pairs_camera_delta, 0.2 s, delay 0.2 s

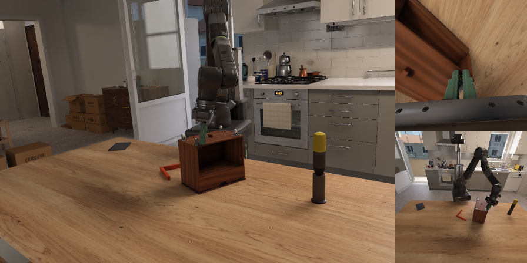R 18 32 1189, -9 95 29, -17 27 -95, 6. Base. Camera 503, -7 -97 -23

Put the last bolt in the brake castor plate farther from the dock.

position x=+0 y=+2 z=+1 rotation rx=+0.1 ry=+0.0 rz=+0.0 grip=+15 | base forward=+0 left=+0 turn_left=+0.0
